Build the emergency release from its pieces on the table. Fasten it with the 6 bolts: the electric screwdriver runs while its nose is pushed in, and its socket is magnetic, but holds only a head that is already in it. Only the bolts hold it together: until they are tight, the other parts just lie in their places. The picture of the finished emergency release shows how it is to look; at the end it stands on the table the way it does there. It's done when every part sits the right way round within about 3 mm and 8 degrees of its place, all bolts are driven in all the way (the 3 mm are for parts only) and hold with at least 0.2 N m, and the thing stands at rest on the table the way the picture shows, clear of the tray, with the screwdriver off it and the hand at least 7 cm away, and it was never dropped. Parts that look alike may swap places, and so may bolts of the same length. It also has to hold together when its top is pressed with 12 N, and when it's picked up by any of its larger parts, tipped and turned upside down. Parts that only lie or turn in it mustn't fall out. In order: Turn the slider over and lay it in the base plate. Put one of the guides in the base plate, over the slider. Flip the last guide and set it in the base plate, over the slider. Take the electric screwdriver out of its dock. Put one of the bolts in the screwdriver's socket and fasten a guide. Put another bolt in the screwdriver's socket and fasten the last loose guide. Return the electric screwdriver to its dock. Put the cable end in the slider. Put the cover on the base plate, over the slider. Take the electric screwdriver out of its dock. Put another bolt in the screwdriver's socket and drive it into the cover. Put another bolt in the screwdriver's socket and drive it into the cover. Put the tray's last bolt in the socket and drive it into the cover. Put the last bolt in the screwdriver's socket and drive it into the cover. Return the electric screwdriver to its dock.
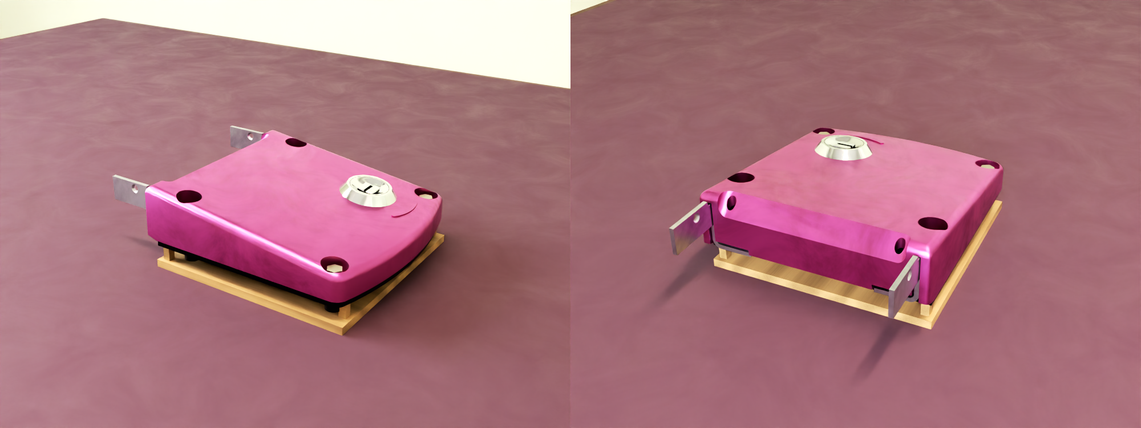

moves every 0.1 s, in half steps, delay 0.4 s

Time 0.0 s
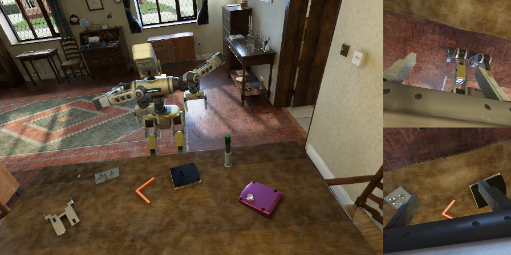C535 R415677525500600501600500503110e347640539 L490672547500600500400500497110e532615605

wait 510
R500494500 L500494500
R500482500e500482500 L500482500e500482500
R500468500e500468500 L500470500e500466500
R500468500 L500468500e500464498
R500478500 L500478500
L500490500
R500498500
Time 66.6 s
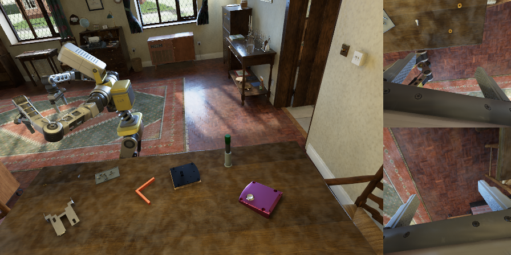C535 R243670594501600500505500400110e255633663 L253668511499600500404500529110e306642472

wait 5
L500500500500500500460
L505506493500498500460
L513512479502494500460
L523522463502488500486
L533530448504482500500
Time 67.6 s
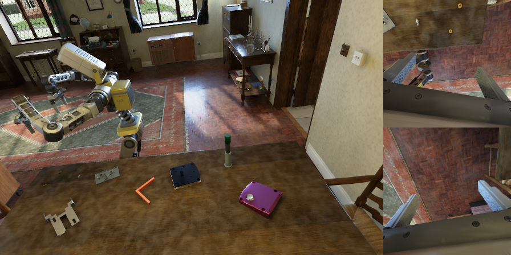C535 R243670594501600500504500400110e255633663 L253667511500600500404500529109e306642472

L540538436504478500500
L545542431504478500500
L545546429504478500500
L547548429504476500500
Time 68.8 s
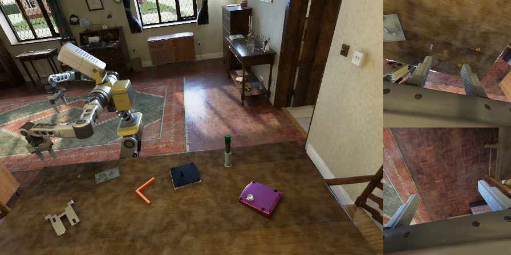C535 R243670594501600500504500400110e255633663 L277691474497600507401498488056e349640469

L545544427504476500500e519502506
L545544427504476502500
L545546427502476502500
L547546427502476500500
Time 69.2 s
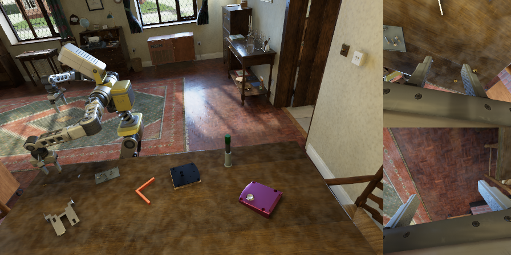C535 R243670594501600500504500400110e255633663 L287701458495599510404498471056e358638472

L547546427504478500500
L548546425504478500500
L548546425504476500500
L549546427504476500500
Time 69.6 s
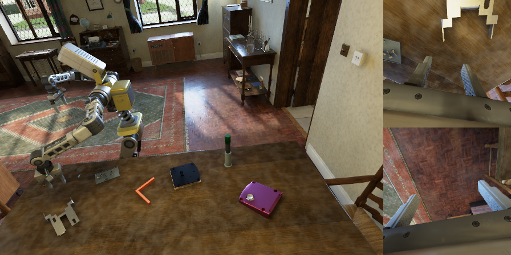C535 R243670594501600500504500400110e255633663 L297711442492599511411498454056e361638473

L546550439502480500500
L536552452502484500500
L520544468500490500500
L504534484
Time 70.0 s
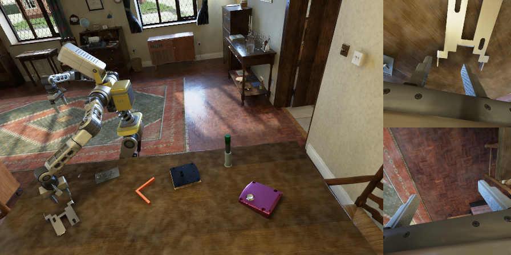C535 R243670594501600500504500400110e255633663 L307721426489598514421500439056e357640471

L500522496
hold
L500502500
hold
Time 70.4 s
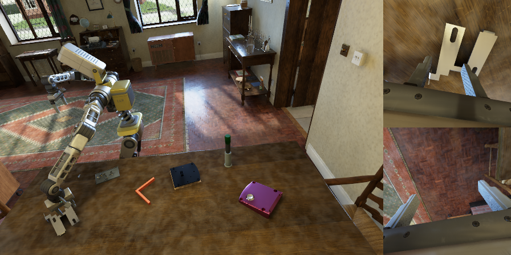C535 R243670594501600500504500400110e255633663 L314731417487598514427500431056e347645468

hold
hold
hold
hold
hold
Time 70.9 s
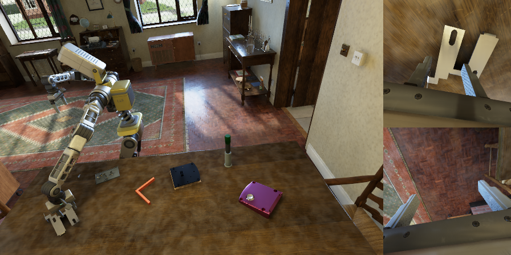C535 R243670594501600500504500400110e255633663 L314733417488598513427500431056e346645468

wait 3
L500502500
L498512502
L493522505
L491528505498500500500
L492528503
L494526503
L496524503
L498522504
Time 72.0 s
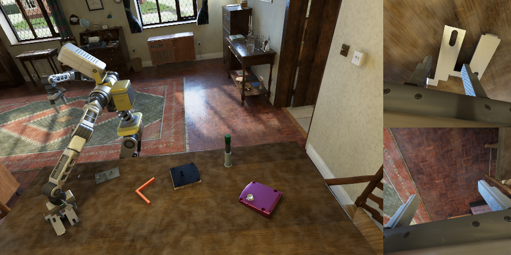C535 R243670594501600500504500400110e255633663 L313735418488598513427500431056e345646468

L498518502
L500512500
L500504500
L500500500
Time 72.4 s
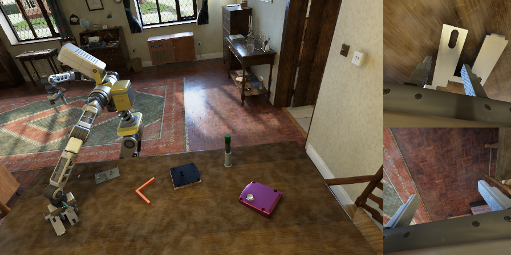C535 R243670594501600500504500400110e255633663 L312741419488598513427500431056e341647467

hold
L500500500500500502460
L500500500500500500460
L500500500500500500460
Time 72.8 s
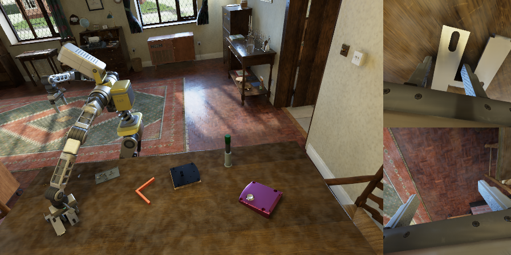C535 R243670594501600500504500400110e255633663 L311744419488598513427500431056e338648467

L500500500500500500490
L500500500500500500490
L500500500500500500490
hold
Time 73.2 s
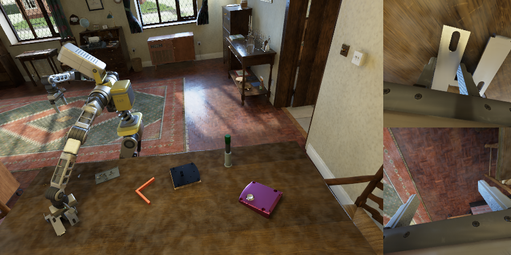C535 R243670594501600500504500400110e255633663 L311743419487598513427499431039e338648467

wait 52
L500498500
L500484500
L500466500e526484501
L500442500
L500422504
L501410508
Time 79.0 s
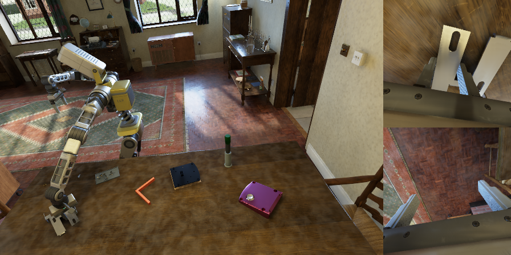C535 R243670594501600500504500400110e255633663 L312743419488598513427500431039e339648467

L502404512
L505400521
L505398529
L506400533
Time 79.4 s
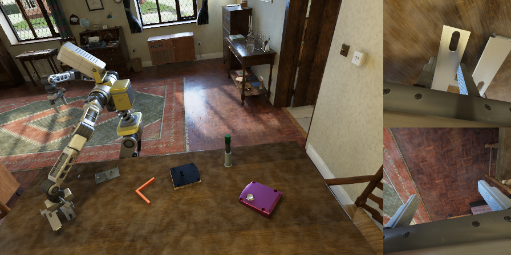C535 R243670594501600500504500400110e255632663 L311730419488598512427500431039e347644468

L506402533
L502402531
L498402530
L501410528
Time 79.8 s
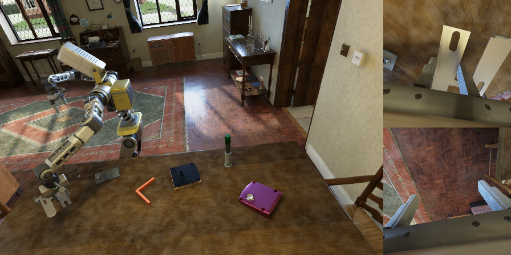C535 R243670594501600500504500400110e255632663 L313709424488599512427499431039e360637472

L503422527
L502442520
L500460514
L501480506
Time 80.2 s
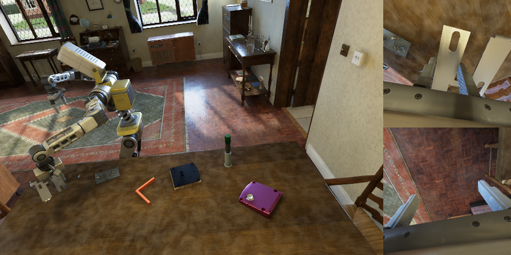C535 R243670594501600500504500400110e255632663 L313688431488599512427499431039e368630477

hold
hold
hold
L498498500500500502500
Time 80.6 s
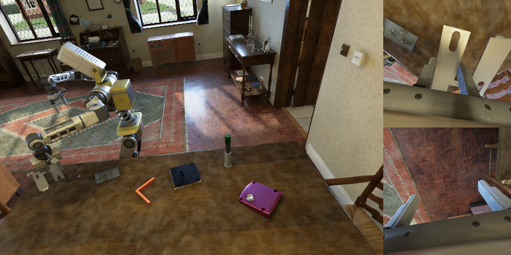C535 R243670594501600500504500400110e255632663 L314677435488598513427500431039e371626479

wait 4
B499500501
R500500496 L506496499500498502500 B495500507
R501500488500496500500 L521496497500496502500 B488500516
R505498478500494500500 L537496495500494502500 B480500526
R506498473500492500500 L548498493500492502500 B472499535
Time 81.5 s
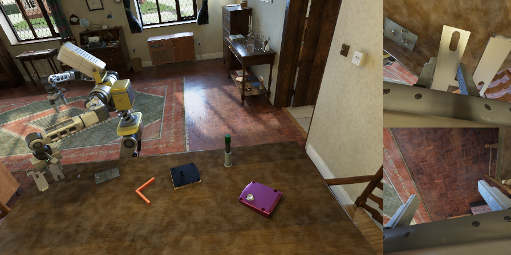C535 R243670594501600500504500400110e255632663 L314677435487598513427500431039e371626480

R507498473500492502500 L550498494500492502500 B465498543
R507498473500492502500 L547496497500492502500 B460498551
R508498473500492500500 L545496500500492500500 B455498558
R507500473500494500500 L543498502500494500500 B450497565
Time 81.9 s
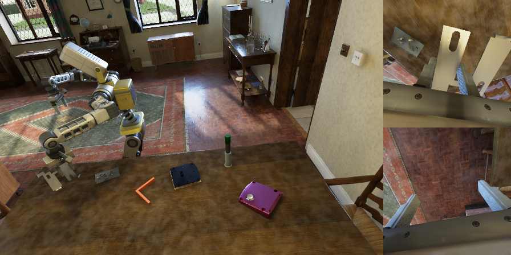C535 R249670586501600500513500401110e257632657 L334677433486598512434499425039e383625483

R509500478499494502500 L539498502500494500500 B445496570
R509498482499494502500 L535496505499494502500 B441496574
R508500486 L528496506499494502500 B439496578
R508500488500496500500 L523496507 B438496581
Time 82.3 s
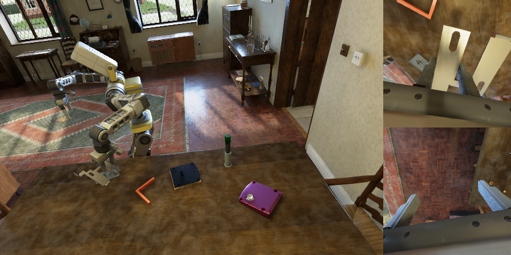C535 R276670565501600501537500407110e270632635 L396677438484598508454500411039e431624501

R505500491498496499500 L516496507498498499500 B437495582
R503500495 L510496507498498499500 B436495581
B437495580
R499500501 L497496500 B439495579
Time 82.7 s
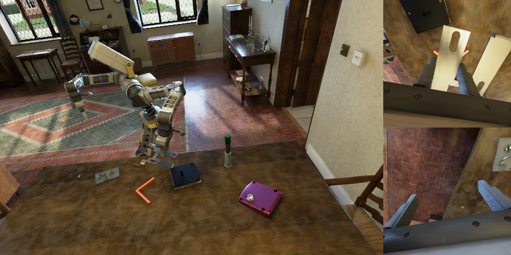C535 R314670551500600501561501420110e292631618 L464677461482598503480500402039e478624532

R496500504 L493496496 B441496576
R491500508500502500500 L488496492499502501500 B444497571
R489500509500504500500 L483496488498504501500 B449497566
R484500509500504500500 L478496483500506500500 B454497560
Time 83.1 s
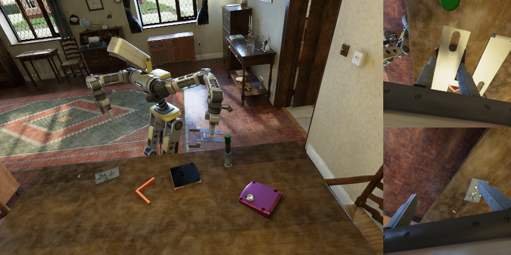C535 R349670549501600500577500436110e310631610 L515677495482598499502499400039e508624561

R478500510500504500500 L475496480 B459498553
R477500511500506500500 L473498477500506500500 B465499545
R477500512500508500500 L473498471498508501500 B472499536
R474502511500508500500 L470498466499508498500 B479499527
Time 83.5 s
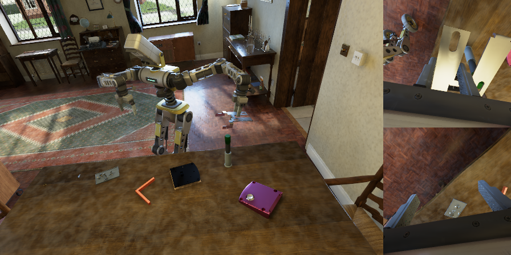C535 R381670556500600501588500452110e331631608 L554677534482598495521499402039e537624600

R470502512501508497500 L467496462499508498500 B486500518
R470502511501508497500 L468498462500508500500 B493500509
R474500511500508500500 L468498461498508501500
R478500509500506500500 L474498468498506501500
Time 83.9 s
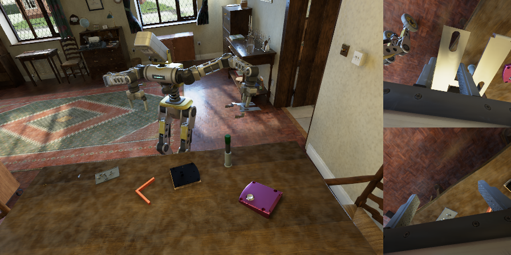C535 R395670565500600500591500459110e341631610 L570677557482598494529499404039e550624625

R483500507500504500500 L483496479498504501500
L492498490
R499500503
R499500503
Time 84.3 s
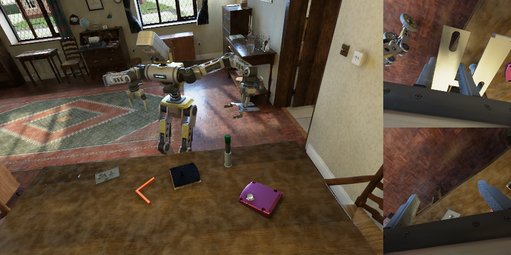C535 R392670569500600500590500456110e339632614 L566677555483598495525499403039e553624627

hold
R498500501 L500496500
hold
hold
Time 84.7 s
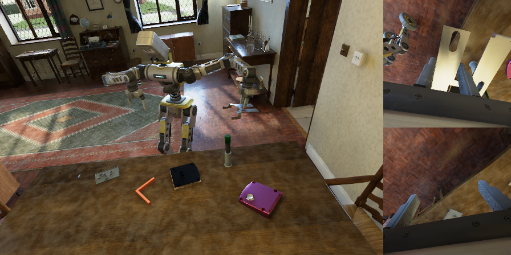C535 R391670570500600500589500455110e337632615 L565677553482598495524499403039e554624625

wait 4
B501500501
R504500498 L504498505 B505500508
R511500495500496500500 L513498516498496501500 B512500519
R521500489500492500500 L525498531498492501500 B519501531
R528500485500490500500 L529498542500490500500 B526501542
R531500485500490500500 L531498546500490500500 B533501552
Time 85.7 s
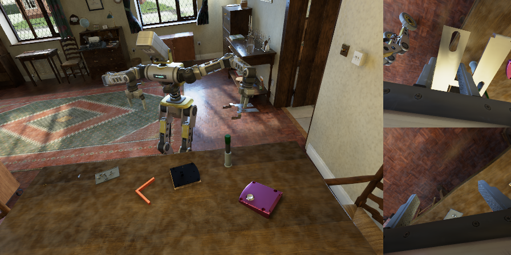C535 R391670570500600500589500455110e337632615 L565677553482598495524499403039e554624625

R528500489500492500500 L526498548500490500500 B538502561
R526502491500492500500 L520498544500492500500 B542503567
R525500494500492500500 L517498539500494500500 B545503573
R520500497500494500500 L512498533498494500500 B548503577
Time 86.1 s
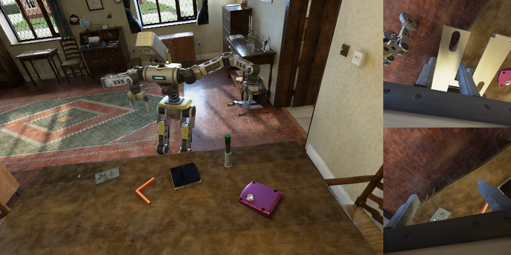C535 R400670558500600500594500467110e342632597 L574677564483598492537499407039e552624633

R512500499500496500500 L505498526498494500500 B549503578
R508500500 L501498516 B549504578
B547504576
L502498496 B545503572
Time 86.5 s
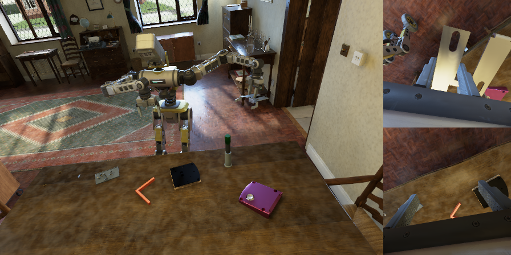C535 R423670532500600501600500496110e360632552 L588677589486598488562499422039e543623648

R494500501 L501496488500502500500 B541502566
R486500498498504500500 L500496478500504500500 B536502559
R481500496500506500500 L503498468500506500500e515508487 B531502550
R478498496500506500500 L507498460498508499500 B525501540
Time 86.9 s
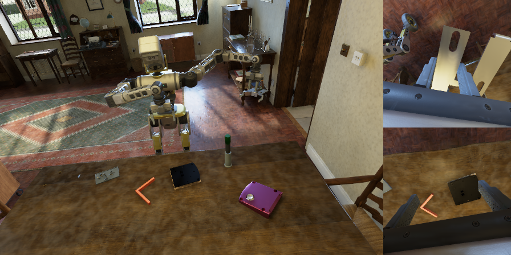C535 R447670513500600501598500520110e380631518 L593677609490598484580499440039e535623654

R473498494501508498500 L506496454498508499500 B518500529
R467498491501510498500 L503496448501510498500 B510500518
R466500489500510500500 L504498444501510498500
R469500491500510500500 L508498445498510499500
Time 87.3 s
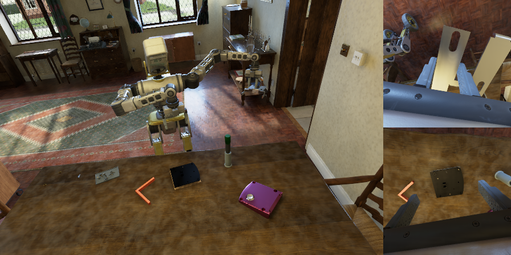C535 R463670501499600501594500534110e394632497 L595677616492598484587499451039e533624653

R474500494500508500500 L506498457498508499500
R484500496 L501496475498504499500
R493500497500502500500 L501496487
hold
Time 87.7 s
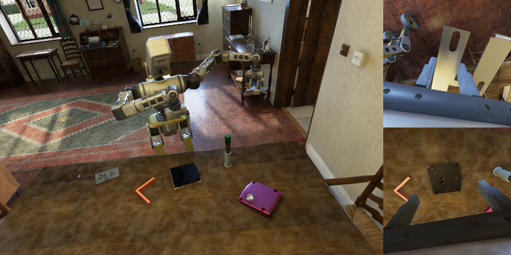C535 R462670497500600501595500531110e391633492 L597677609491598484586499449039e538624650

L500498500
hold
hold
hold
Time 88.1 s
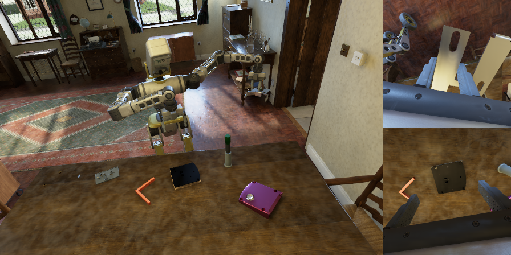C535 R459670496500600501596499529110e389633492 L597677604491598484584499446039e539624648

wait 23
R498502499501502498460 L492498493497502501500
R494504500505506493460e481500499 L479500481495508502500
R490506498511510489460e465498497 L463502467490516503500
R485506494515514484460 L448504452485522505500
R484510492519518479460 L435506441483528506500
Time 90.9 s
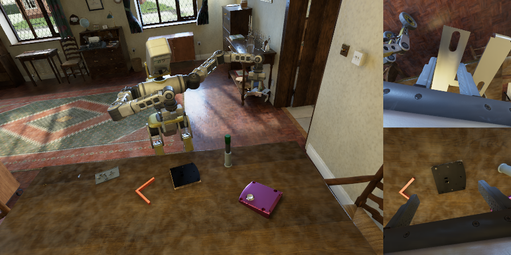C535 R459670496501600501596499528109e389633492 L597677603490598483584499446039e539624648

R482514491519522477482 L426506436482530508500e496522509
R482512491522522476500e437530504 L422502434479532509500
R481510493522522476500 L417504436479532509500
R479510492522520476500e441546510 L417504436480532507500
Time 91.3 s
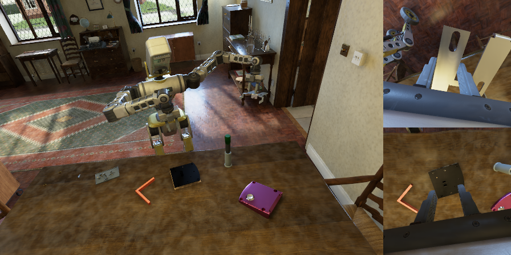C535 R457671496510599509597488519029e383633491 L588679595485596478577497436039e538625650

R481510493521520478500 L423502432480532507500e511516493
R481510493523520479500e448542514 L426502431479532509500
R482506491525520480500 L426502436477532509500e518508486
R480510490527518480500e454542519 L423504437476530508500
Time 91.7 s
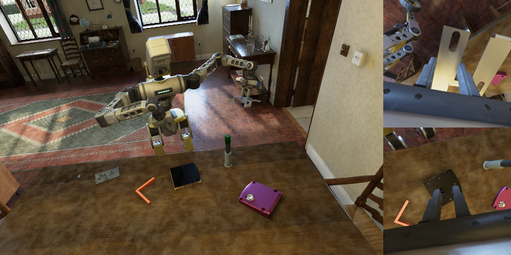C535 R453674494530593520595470500022e369640492 L571680581473592470560491420039e537629651

R481504488527518480500 L420502433476528506500
R480512490529516481500 L420504433474528505500
R483508489529516481500 L424500435473528505500
R482508491529516481500 L424500435472526506500
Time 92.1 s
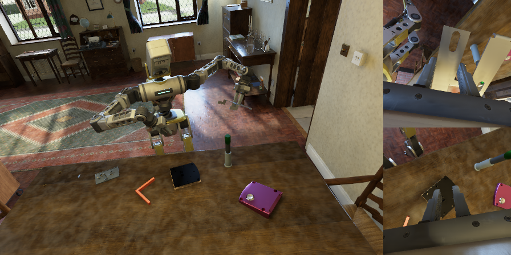C535 R449676492550581532587455477022e355651496 L553681565459584464538479410039e541634649

R482506491531514482500 L424504435471524504500
R482506491531512482500 L422506434469524503500
R480506490531512482500 L419504437468524505500
R478506490532512484500 L419502437468524505500
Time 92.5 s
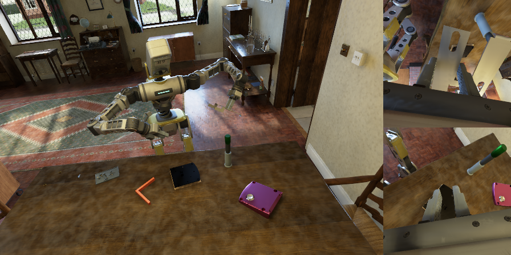C535 R445678489565565540576451457022e347658501 L536682551448575459520463409039e546638644

R478504491532510484500 L423500437469522503500
R478504491534508483500 L426502436469522503500
R478504491534506483500 L426504436469522503500
R478506491534506485500 L425506433467520502500
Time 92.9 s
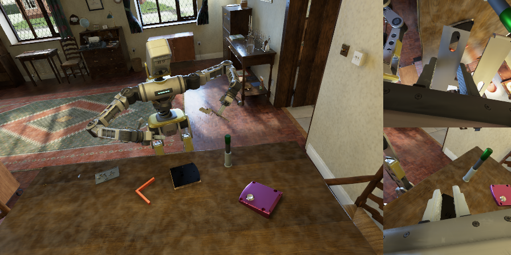C535 R440679487576545546565454439022e342664506 L518683537438563453505444417039e553641635

R478506490534506485500 L424506435465518502500
R476506489534504483500 L423506437465516502500e519512411
R475504488534504483500 L425504437465514502500
R482504491531504486500 L425502437463512501500
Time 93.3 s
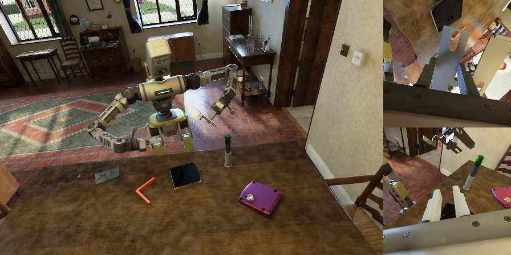C535 R436679485582526550557462427022e340668508 L504684525430553452495429430039e558644623

R494506498528502489500 L425502439463512501500
R508502507518502492500 L428500436463512501500e492544409
R520500514508502497500 L429500434463512503500
R520498514 L426502436461510502500e470582420
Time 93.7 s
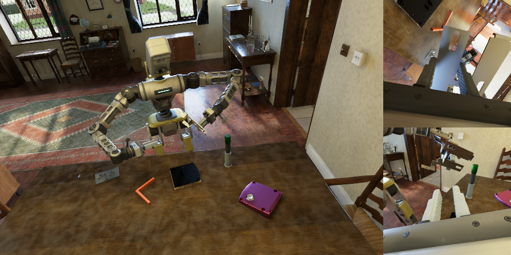C535 R431681483586501550549478416022e340674512 L485685510423537448488412455039e563649599

L422502436461510500500e454600429
L423502439465510502500
R500500500 L430502441467508502500e433600447
L444504451471506502500
